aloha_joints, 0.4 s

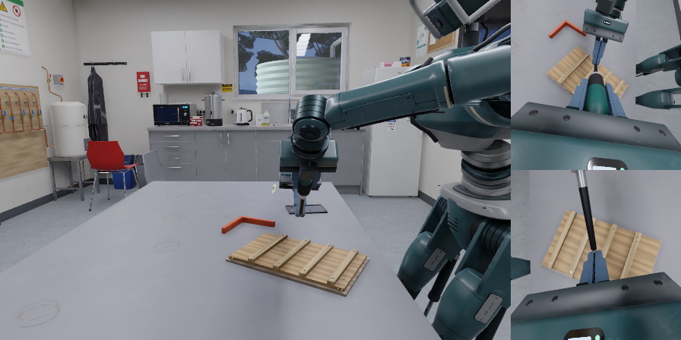R joints 78 15 -101 81 -82 40 -36, 471 99 126, 1 60 -80, 100 6 6, 2. L joints 96 63 -109 93 -42 60 -80, 470 226 238, 0 -72 -70, -100 1 0, 30. Torso joints 430. Base. Camera 529 948 404, 7 -98 -19, -100 -7 -1
[1.667, 1.106, -1.896, 1.618, -0.726, 1.047, -1.400, 0.28, 1.359, 0.255, -1.770, 1.418, -1.425, 0.704, -0.624, 0.01, 0.430, 0.000, 0.000, 0.000]

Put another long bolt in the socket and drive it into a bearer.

[1.657, 1.092, -1.897, 1.620, -0.729, 1.034, -1.397, 0.00, 1.357, 0.251, -1.764, 1.411, -1.406, 0.708, -0.555, 0.00, 0.430, 0.000, 0.000, 0.000]
